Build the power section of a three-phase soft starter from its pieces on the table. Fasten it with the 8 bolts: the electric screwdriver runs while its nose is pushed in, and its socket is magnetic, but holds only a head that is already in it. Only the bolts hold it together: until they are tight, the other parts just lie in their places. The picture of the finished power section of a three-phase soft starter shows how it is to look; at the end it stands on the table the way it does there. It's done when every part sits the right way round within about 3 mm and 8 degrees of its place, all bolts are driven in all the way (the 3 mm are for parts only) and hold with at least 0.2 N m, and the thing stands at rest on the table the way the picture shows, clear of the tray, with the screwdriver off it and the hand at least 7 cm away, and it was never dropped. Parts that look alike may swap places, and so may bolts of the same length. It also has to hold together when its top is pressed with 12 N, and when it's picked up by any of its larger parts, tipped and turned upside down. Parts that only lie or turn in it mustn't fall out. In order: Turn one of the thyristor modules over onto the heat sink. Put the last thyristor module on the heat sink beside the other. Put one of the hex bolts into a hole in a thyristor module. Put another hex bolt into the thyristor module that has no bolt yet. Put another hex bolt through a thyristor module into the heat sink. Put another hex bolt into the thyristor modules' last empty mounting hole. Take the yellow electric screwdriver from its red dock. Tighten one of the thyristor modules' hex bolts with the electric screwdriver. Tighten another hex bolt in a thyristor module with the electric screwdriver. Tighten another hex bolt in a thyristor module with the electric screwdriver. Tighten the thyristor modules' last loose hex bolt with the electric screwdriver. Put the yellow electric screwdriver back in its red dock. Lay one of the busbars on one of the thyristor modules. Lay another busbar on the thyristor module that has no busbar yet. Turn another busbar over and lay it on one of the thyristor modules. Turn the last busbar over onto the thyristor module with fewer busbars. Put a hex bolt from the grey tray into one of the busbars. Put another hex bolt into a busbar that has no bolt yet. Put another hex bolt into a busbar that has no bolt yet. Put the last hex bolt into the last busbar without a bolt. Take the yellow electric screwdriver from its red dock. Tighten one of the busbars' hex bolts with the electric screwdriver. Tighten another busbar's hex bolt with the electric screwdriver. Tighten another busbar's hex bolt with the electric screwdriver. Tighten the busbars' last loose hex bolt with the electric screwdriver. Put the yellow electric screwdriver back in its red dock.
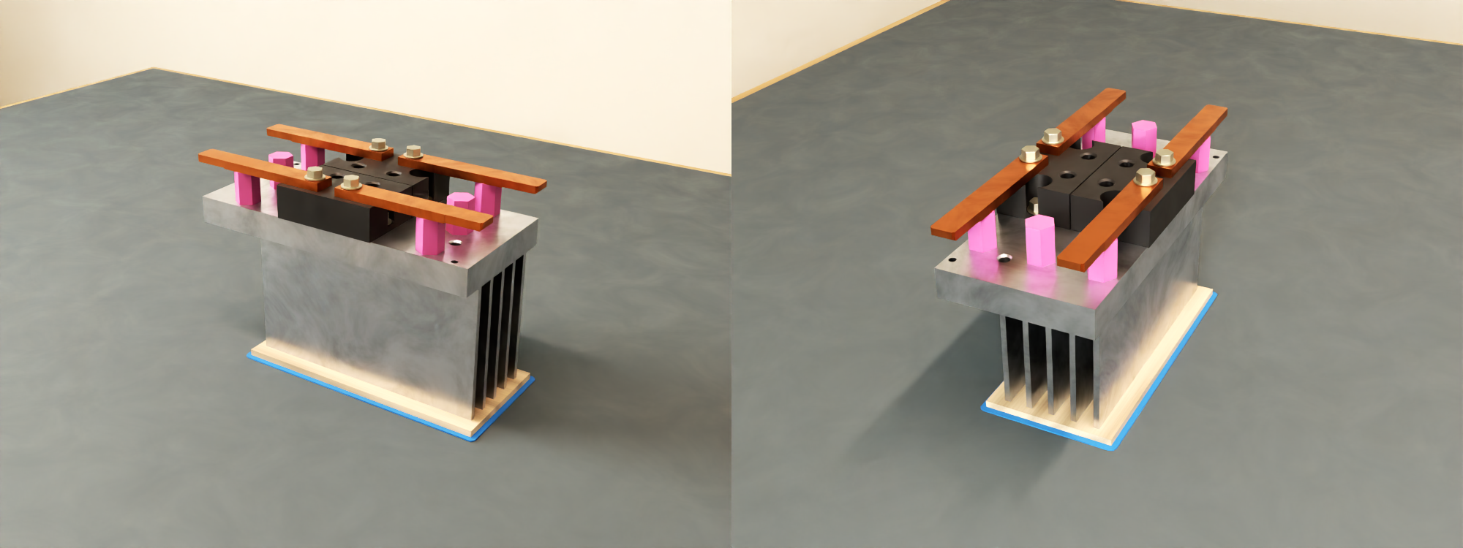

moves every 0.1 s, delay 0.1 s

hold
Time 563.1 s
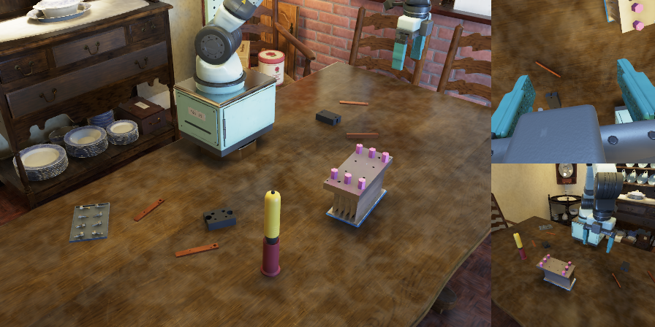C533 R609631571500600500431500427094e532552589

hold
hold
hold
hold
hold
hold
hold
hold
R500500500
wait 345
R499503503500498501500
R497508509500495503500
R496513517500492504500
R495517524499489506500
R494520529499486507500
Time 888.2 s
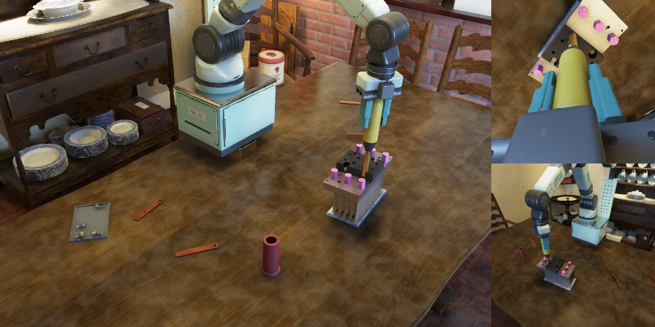C533 R576648516500600500403500477035e522554566

hold
R500504501
hold
hold
hold
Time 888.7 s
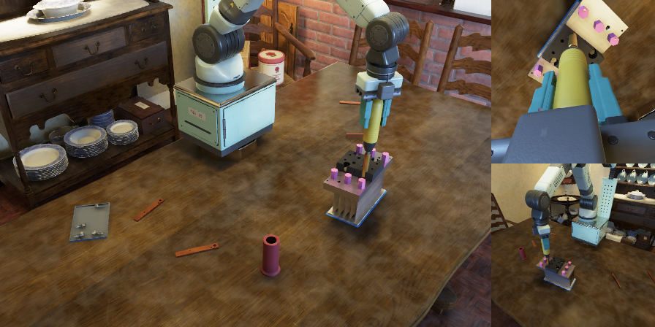C533 R576649517500600500403500477035e522553566

R500504500
hold
hold
hold
hold
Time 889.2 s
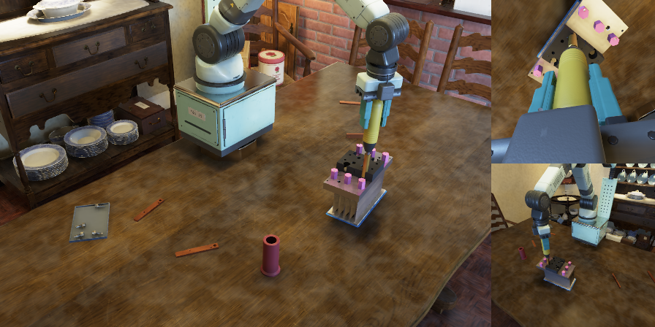C533 R576649516500600500403500477035e522554566

hold
hold
hold
hold
hold
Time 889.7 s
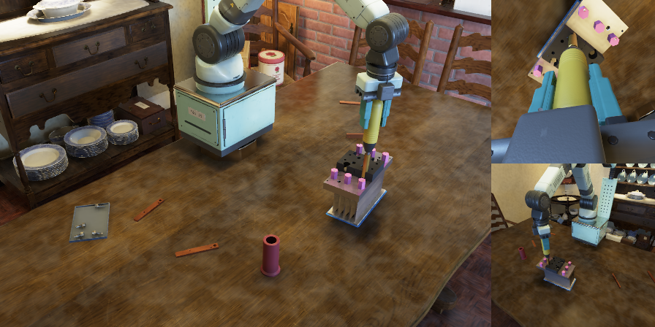C533 R576649516500600500403500477035e522554566

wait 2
R500501500
R499495501
R499487501
R500480500
R501475501
R507481509
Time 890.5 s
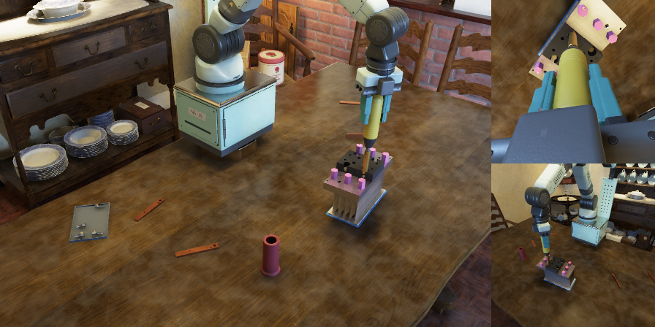C533 R576645517500600500403500477035e521552567

R514488518
R519494524
R518498524
R515503519
R510507513
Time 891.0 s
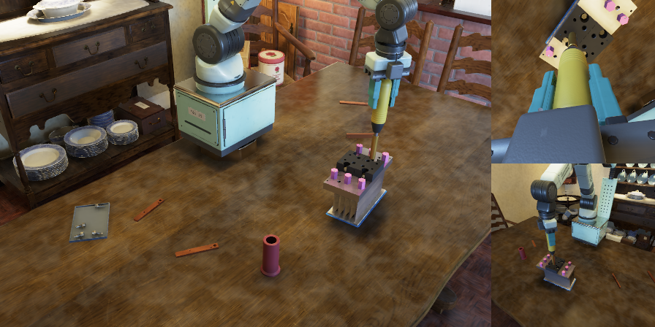C533 R582639525500600500403500477035e522551572

R504505505
R501501502
hold
hold
hold
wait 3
